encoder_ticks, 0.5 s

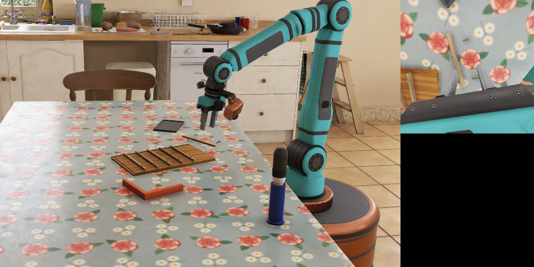R joints 14 -11 126 -11 62 -106, 499 -146 821, 1 -17 -99, -99 -11 1, 44. Base. Camera 1828 1266 1395, -64 -70 -30, -74 67 3
2208,1921,3482,1927,2754,847,44,0,0,2048

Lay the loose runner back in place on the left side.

2199,1936,3452,1929,2769,854,44,0,0,2048
